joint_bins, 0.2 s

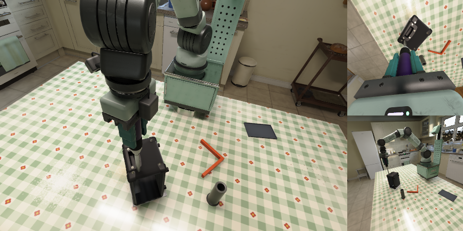R joints 17 37 26 76 -16 70 -72, 557 -44 357, 1 0 -100, -99 14 -1, 30. Camera 764 76 651, -70 -14 -70, -28 95 9

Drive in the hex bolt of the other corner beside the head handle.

144 134 156 128 109 132 140 0
